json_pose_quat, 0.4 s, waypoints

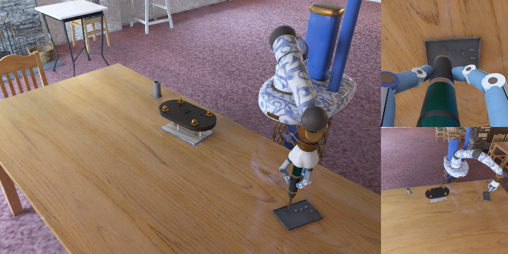R 514 331 154, -2 -6 -100, -57 82 -4, 21, tips 0 -25 146, 16 9 145, -12 6 146. Base. Camera 1382 713 933, -59 -60 -54, -72 70 0
{"arm": {"position": [0.514, 0.331, 0.154], "rotation": [0.018, 0.298, -0.954, 0.025], "gripper": 0.021, "thumb": [0.000, -0.025, 0.146], "index": [0.016, 0.009, 0.145], "middle": [-0.012, 0.006, 0.146]}, "base": [0.000, 0.000, 0.000]}

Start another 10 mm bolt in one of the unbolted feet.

{"arm": {"position": [0.527, 0.344, 0.154], "rotation": [0.011, 0.496, -0.868, 0.026], "gripper": 0.006, "thumb": [0.001, 0.007, 0.127], "index": [-0.016, -0.018, 0.113], "middle": [0.013, -0.012, 0.127]}}
